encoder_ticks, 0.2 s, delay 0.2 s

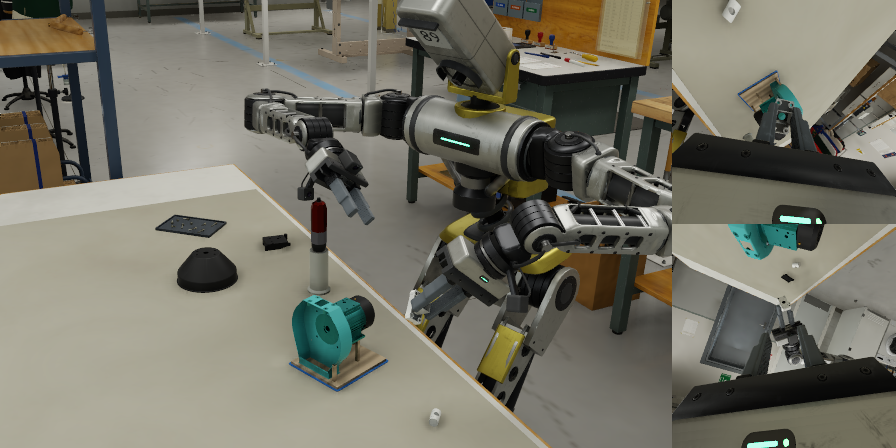R joints 93 39 -86 114 91 -31 -32, 438 61 254, 26 86 -44, -84 -2 -53, 37. L joints 73 75 -68 104 109 -57 85, 491 263 173, 41 -58 -70, 73 -25 64, 19. Torso joints 311. Base. Camera 1278 920 724, -62 -68 -38, -74 67 1
3107,2487,1075,3345,3085,1700,1680,37,2882,2898,1279,3237,3291,1405,3019,19,311,0,0,2048

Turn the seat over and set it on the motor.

3106,2488,1075,3345,3085,1700,1679,37,2882,2866,1279,3317,3397,1509,3144,14,311,0,0,2048
